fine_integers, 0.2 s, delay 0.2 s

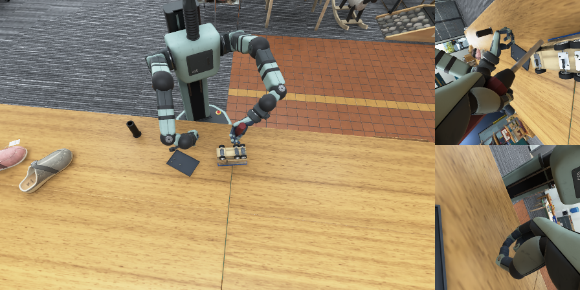R 459 -176 39, 8 19 -98, -94 34 -1, 0, tips 15 33 90, 16 45 91, 6 36 58, -9 34 52. L 635 -20 214, 65 -43 -63, 65 74 17, 0, tips 15 -53 99, 18 -66 106, 4 -34 102, -10 -49 102. Base. Camera 1013 -270 983, -45 18 -87, 40 92 -1
45880,-17645,3927,-16968,24222,1631,0,1500,3335,9022,1582,4459,9111,553,3627,5823,-855,3448,5178,63497,-1996,21416,8807,20749,-1886,0,1520,-5298,9877,1765,-6551,10565,397,-3369,10224,-1019,-4925,10214,0,0,0

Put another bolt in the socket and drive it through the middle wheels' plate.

43090,-9093,4698,-11090,25592,3976,0,1537,3441,8995,1578,4390,9060,546,3629,5816,-853,3449,5169,61494,-3625,19765,8166,23223,-2763,0,1767,-7981,7687,1760,-5719,10530,478,-2628,9798,-1019,-4991,10215,-14,-4,-1
